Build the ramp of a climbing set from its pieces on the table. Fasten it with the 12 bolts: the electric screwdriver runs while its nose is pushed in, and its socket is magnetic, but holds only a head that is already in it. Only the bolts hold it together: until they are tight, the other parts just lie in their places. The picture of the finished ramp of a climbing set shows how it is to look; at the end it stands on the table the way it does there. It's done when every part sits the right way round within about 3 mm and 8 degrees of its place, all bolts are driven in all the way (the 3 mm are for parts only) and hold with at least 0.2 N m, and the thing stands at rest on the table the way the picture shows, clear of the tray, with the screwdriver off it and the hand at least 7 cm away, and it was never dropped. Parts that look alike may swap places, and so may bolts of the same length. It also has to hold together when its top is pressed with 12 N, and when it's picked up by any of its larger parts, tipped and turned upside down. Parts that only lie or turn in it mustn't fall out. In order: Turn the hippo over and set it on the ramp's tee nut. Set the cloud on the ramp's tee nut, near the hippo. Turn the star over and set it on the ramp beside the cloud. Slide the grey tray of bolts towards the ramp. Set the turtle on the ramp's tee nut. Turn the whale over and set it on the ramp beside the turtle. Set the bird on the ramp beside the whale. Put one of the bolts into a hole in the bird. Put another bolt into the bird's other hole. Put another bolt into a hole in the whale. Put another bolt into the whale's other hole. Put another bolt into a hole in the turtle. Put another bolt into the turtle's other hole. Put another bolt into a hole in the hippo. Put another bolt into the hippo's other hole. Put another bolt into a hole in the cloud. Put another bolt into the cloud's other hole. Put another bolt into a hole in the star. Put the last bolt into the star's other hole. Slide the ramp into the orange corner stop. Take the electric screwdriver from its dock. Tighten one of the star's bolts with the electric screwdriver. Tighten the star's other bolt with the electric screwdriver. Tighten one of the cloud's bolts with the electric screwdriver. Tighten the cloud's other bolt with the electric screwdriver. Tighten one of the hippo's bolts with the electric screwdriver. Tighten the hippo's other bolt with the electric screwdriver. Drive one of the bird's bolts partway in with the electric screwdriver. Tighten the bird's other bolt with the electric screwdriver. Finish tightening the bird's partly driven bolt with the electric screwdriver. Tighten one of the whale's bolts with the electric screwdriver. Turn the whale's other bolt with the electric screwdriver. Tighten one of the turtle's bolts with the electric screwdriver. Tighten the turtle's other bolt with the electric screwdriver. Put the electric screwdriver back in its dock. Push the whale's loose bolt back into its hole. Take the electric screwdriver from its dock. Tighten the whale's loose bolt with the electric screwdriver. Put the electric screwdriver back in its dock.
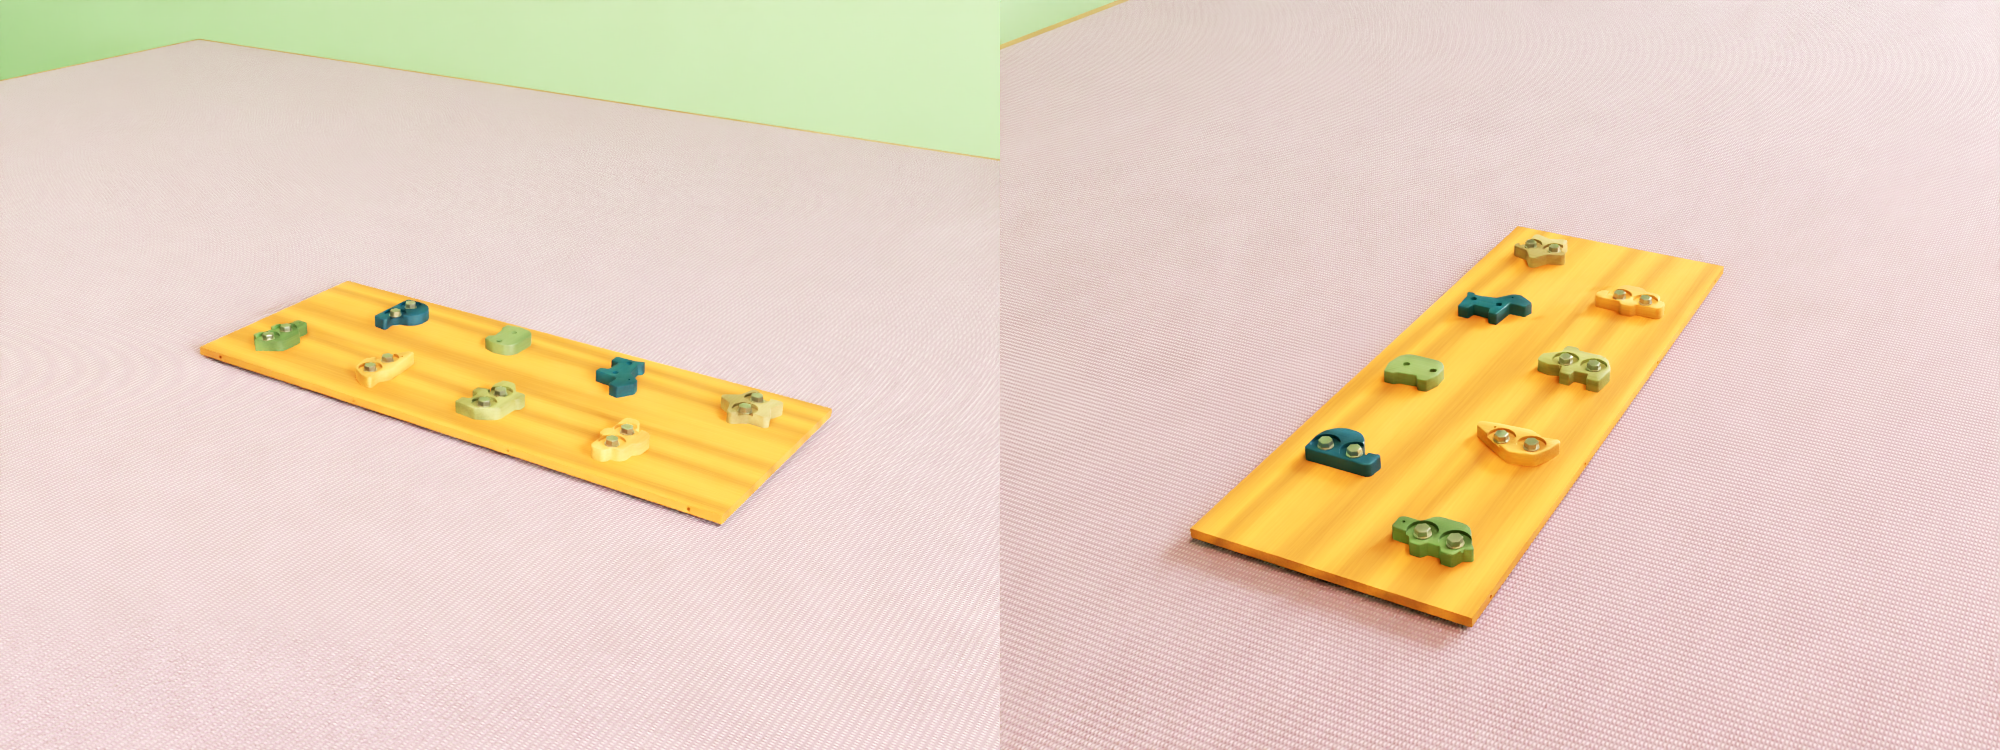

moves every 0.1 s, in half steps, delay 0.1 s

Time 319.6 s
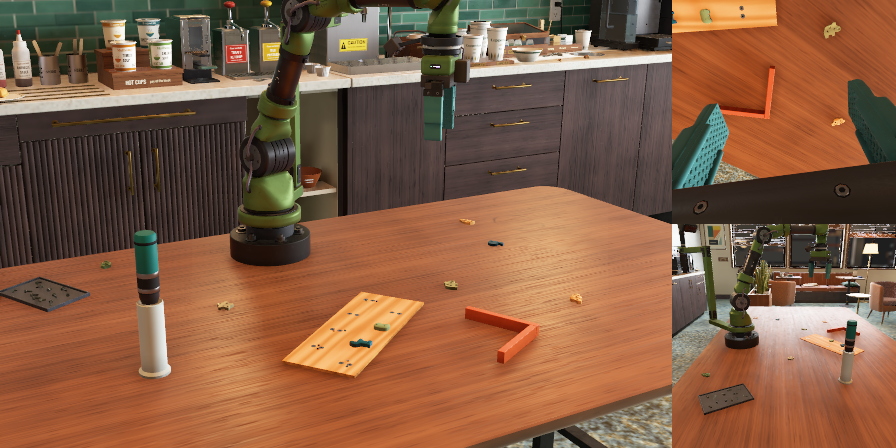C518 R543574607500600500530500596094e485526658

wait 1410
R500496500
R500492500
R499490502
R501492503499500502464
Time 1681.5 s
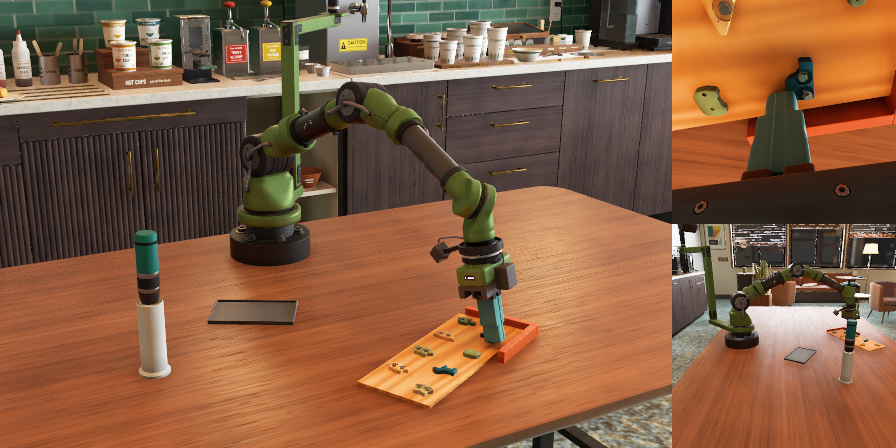C518 R563648560517598488558500581000e511564627

R497484501
R496478500499498502540
R484468496497496505540
R471460495496494509540
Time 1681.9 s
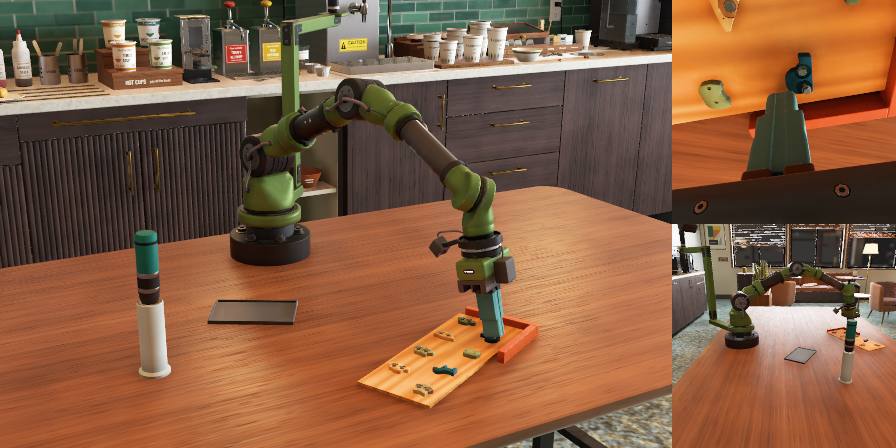C518 R562644561516598488557501582000e510561628

R453460492495490515540
R434460489492486521540
R419462487491484527531
R408464488492482530500
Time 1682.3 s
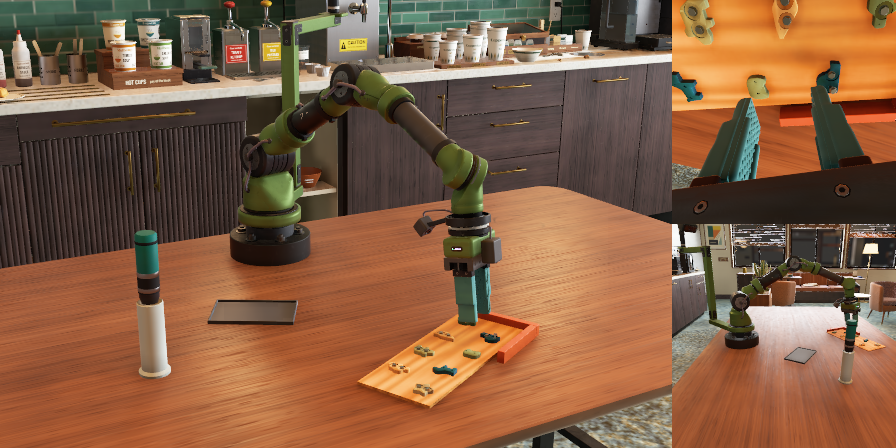C518 R552637559507598484551510585049e508556630

R403466488493480532500
R399466488493482532500
R401468489495482533500
R401470489496482534500
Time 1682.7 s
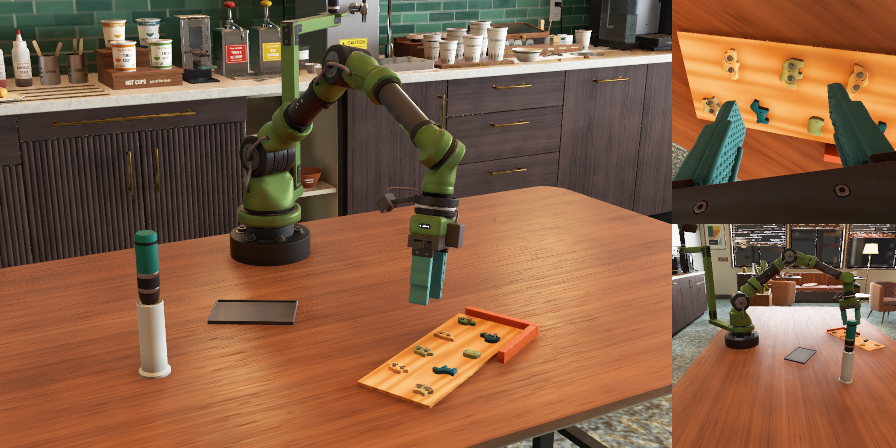C518 R529628556485596477532527591065e503547635

R400470486499484533500
R399468483501484534500
R399468483503486535500
R398470485505486534500
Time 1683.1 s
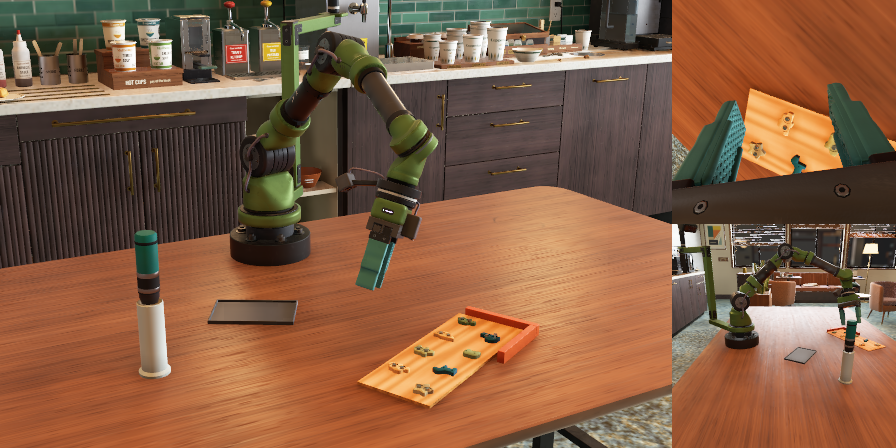C518 R509622553467591474515532593065e500544637

R400472486505488534500
R402474487505488534500
R402474487510488534500
R401472484511490532500
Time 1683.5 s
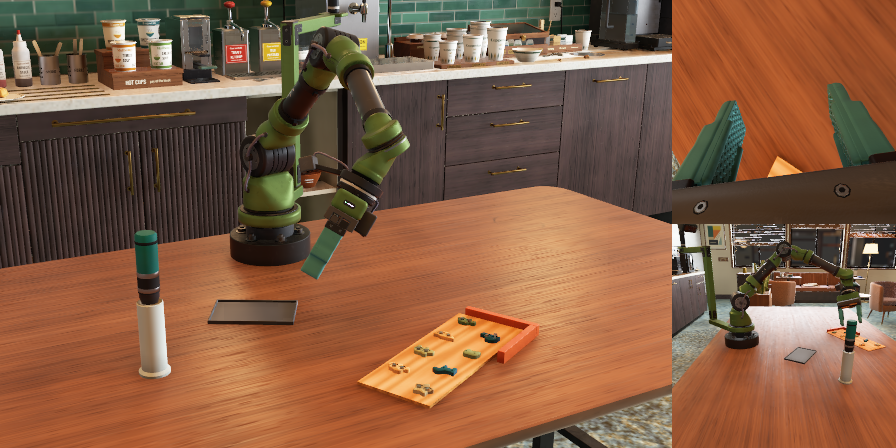C518 R484615550445579473495529596065e497542636

R399474483513492533500
R397476487514492534500
R401478489513494531500
R408480488514494529500
